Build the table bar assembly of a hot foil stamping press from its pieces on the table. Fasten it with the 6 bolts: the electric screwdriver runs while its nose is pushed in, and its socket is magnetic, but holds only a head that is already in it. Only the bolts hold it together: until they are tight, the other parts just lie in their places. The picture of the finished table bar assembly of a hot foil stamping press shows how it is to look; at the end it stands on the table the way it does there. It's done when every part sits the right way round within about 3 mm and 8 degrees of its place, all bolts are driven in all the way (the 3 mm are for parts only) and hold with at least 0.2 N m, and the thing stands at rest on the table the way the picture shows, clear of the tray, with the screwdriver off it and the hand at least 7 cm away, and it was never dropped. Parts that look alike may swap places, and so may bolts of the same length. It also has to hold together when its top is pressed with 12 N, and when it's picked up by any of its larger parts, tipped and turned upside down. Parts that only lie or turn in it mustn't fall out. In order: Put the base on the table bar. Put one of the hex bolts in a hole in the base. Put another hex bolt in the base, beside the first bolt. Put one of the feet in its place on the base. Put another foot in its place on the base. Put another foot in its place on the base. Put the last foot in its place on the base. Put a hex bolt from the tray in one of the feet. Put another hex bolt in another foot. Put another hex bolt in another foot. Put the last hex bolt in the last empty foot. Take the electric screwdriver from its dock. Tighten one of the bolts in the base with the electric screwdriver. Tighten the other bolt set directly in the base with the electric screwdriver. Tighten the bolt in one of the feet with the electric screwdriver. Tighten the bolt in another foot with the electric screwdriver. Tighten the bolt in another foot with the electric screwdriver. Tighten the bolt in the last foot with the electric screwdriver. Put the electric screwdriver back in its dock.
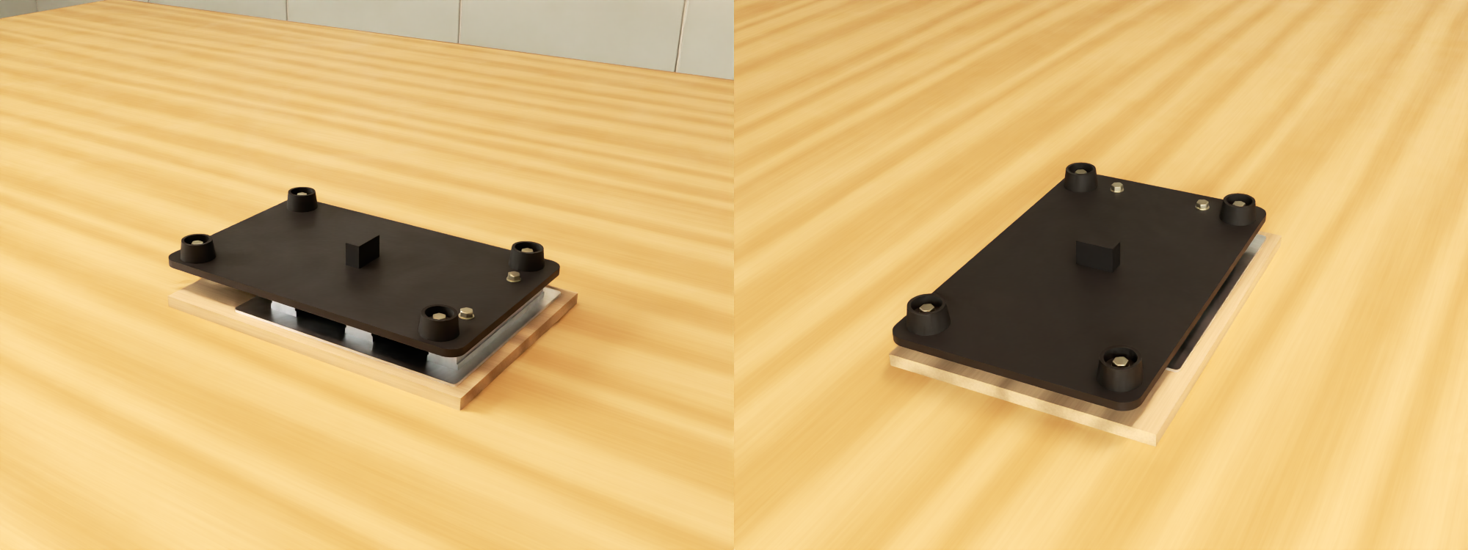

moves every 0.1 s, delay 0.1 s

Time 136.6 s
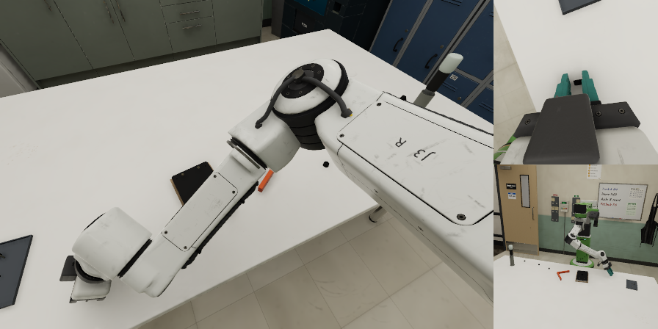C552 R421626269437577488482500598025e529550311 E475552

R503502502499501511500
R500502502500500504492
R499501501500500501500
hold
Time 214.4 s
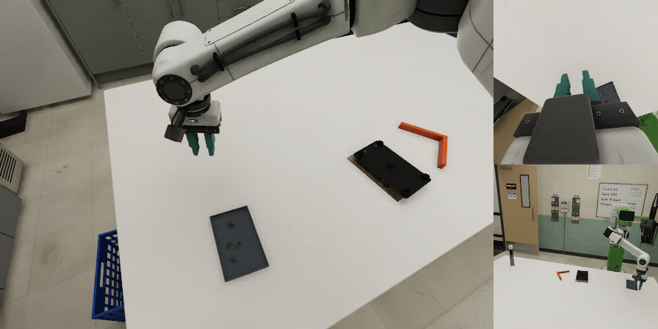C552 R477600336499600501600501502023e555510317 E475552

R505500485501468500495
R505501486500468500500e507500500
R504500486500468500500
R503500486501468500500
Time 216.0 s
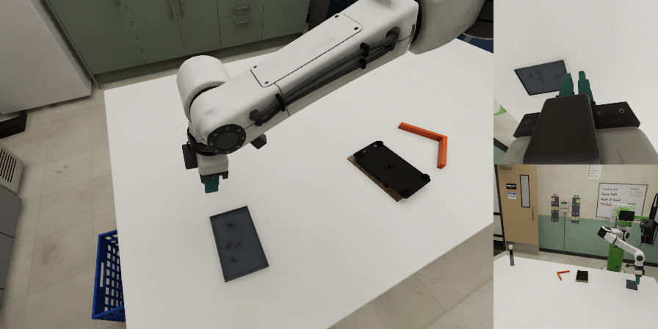C552 R483602313489599496464500593014e569511316 E475552

R504501487498468504500e506504501
R504502486497468503500
R505503485496468503500
R505504485496468503500
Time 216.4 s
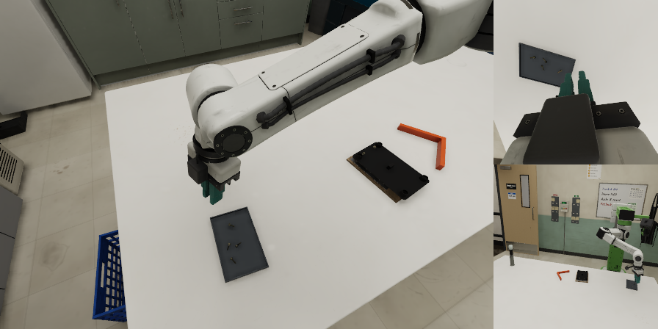C552 R485605307488598486425500567014e572515317 E475552

R505502485495468503500e499508501
R505503484494468502500
R505503484494468502500
R506503484494468501500
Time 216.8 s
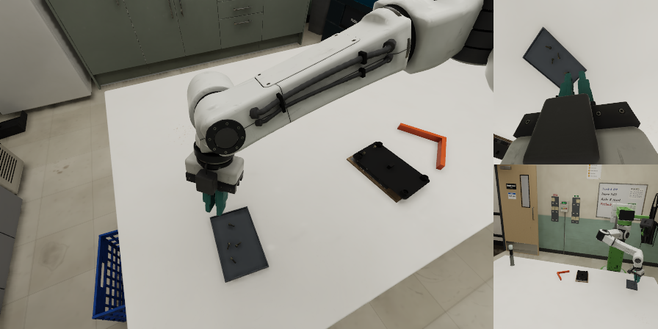C552 R487606301493596474403500525014e572519317 E475552

R507503484493468500500e487509502
R507503484493468500500
R507503484493469499500
R508504483493469498500e478508502
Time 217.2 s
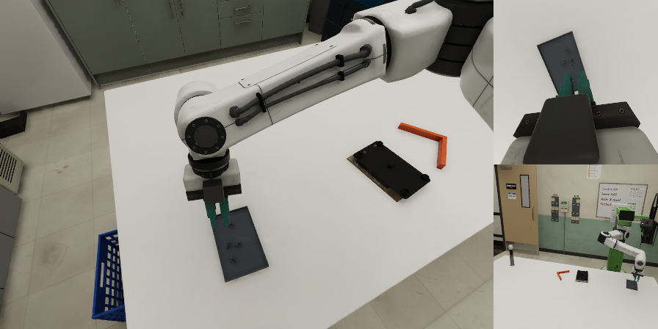C552 R490607294508593465402500478014e567523318 E475552

R509505482493469496500
R509507482493470496500
R508510482494473496500e475510500
R507509485496480496500
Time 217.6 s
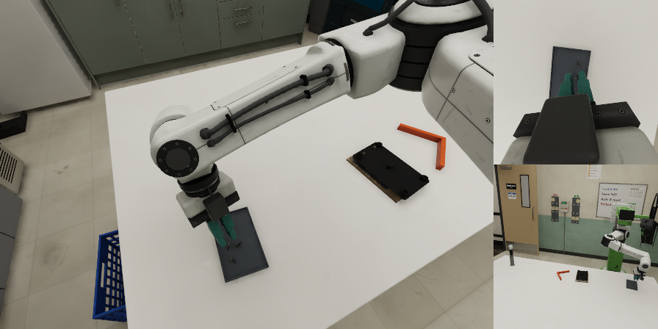C552 R493611287529589463421500438014e558528319 E475552

R504505491498490498500
hold
hold
hold
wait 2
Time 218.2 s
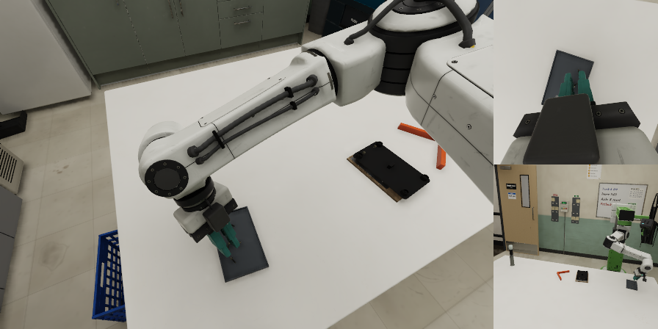C552 R495612284536587465430500428014e553530318 E475552

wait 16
R501501499499500498500
R502506496496500495500
R502510494492500492500
R503511493490500490500
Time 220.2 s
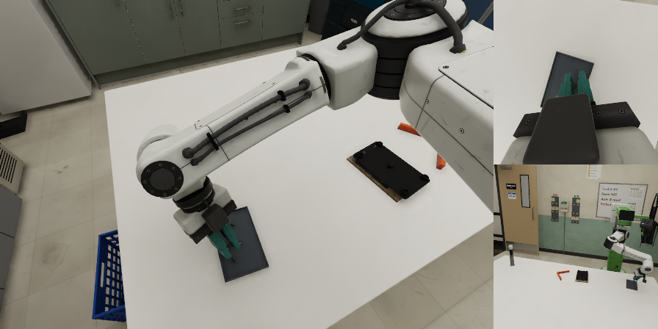C552 R495614283540584462430500428014e551531318 E475552

R503510494490500489500
R503510495490500489500e480516496
R502510496490500490500
R501510497493500493500
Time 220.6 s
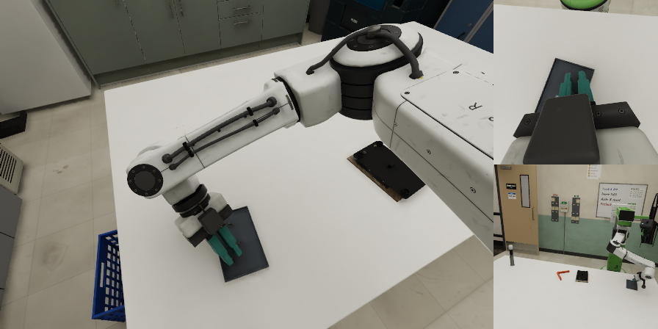C552 R496618280552570450430501428014e544538317 E475552

R501508498497500497500
R501505499499500499500
hold
hold
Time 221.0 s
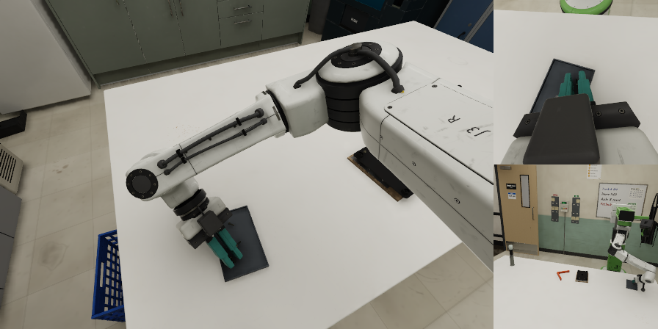C552 R497620280555564447430500428014e541543316 E475552

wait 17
R500499500500500500494
hold
hold
hold
R500500500500500500497
